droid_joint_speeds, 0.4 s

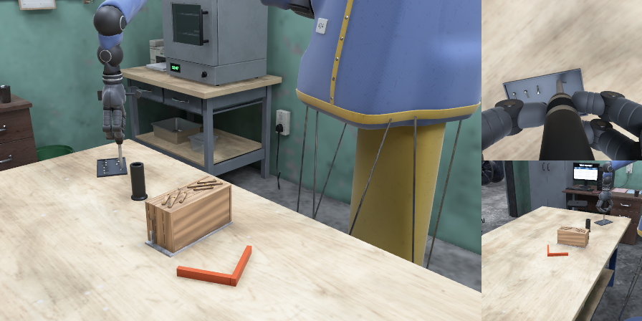R joints 109 49 -127 109 -65 4 81, 712 -349 118, 0 -1 -100, 39 92 0, 16, tips 0 -24 158, 15 18 160, -15 12 159. Torso joints 704. Base. Camera 939 1100 593, -39 -85 -37, -91 41 0

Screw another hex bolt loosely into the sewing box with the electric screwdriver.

[-0.09, 0.01, 0.12, -0.01, -0.08, -0.03, -0.70, 0.99, 0.000, 0.000, 0.000, 0.000, -0.003, -0.003, 0.000, 0.000, 0.000, 0.009, 0.000, 0.000, 0.000]
